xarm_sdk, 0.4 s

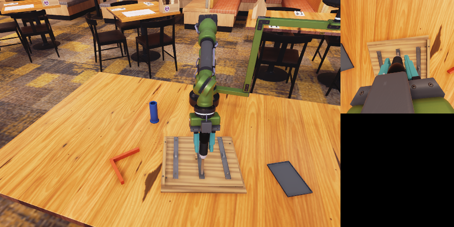R 517 93 164, 25 10 -96, 35 -94 0, 39. Camera 1059 164 720, -75 -26 -60, -31 95 -2
arm.set_servo_cartesian([516.7, 92.8, 163.7, -179.8, -15.4, 20.5])
arm.set_gripper_position(354)

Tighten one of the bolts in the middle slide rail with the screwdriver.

arm.set_servo_cartesian([514.4, 91.7, 159.6, -180.3, -14.9, 20.6])
arm.set_gripper_position(264)
